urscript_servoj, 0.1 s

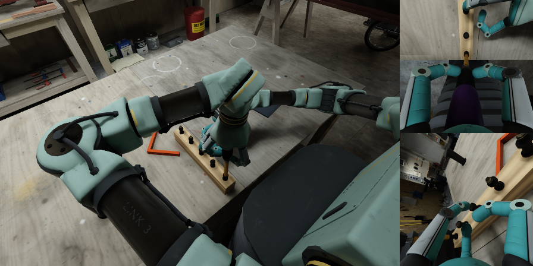R joints 47 35 -64 98 -84 51 -73, 467 23 101, -1 93 -37, 0 -37 -93, 10, tips 0 0 147, 17 10 109, -16 10 108. L joints 92 18 -83 127 -125 118 9, 342 29 202, 1 0 -100, 50 -87 1, 26, tips 0 21 132, 20 -8 133, -18 -11 133. Torso joints 332. Base. Camera 151 245 661, 51 -35 -78, -61 -79 -5
servoj([0.8290, 0.6149, -1.1133, 1.7107, -1.4585, 0.8909, -1.2773]) # right
rq_move(238) # right
set_thumb([0.000, 0.000, 0.147]) # right
set_index([0.017, 0.010, 0.109]) # right
set_middle([-0.016, 0.010, 0.108]) # right
servoj([1.6021, 0.3103, -1.4406, 2.2140, -2.1741, 2.0565, 0.1655]) # left
rq_move(208) # left
set_thumb([0.000, 0.021, 0.132]) # left
set_index([0.020, -0.008, 0.133]) # left
set_middle([-0.018, -0.011, 0.133]) # left
set_torso([0.332])
set_base([0.000, 0.000, 0.0000])

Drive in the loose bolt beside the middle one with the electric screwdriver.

servoj([0.8172, 0.6148, -1.1117, 1.6980, -1.4512, 0.8931, -1.3028]) # right
set_thumb([0.000, 0.001, 0.147]) # right
set_index([0.017, 0.009, 0.109]) # right
set_middle([-0.016, 0.009, 0.108]) # right
servoj([1.6050, 0.3121, -1.4360, 2.2146, -2.1639, 2.0593, 0.1637]) # left
rq_move(239) # left
set_thumb([0.000, 0.011, 0.127]) # left
set_index([0.005, -0.002, 0.124]) # left
set_middle([-0.004, -0.003, 0.124]) # left
set_base([0.000, 0.000, 0.0002])
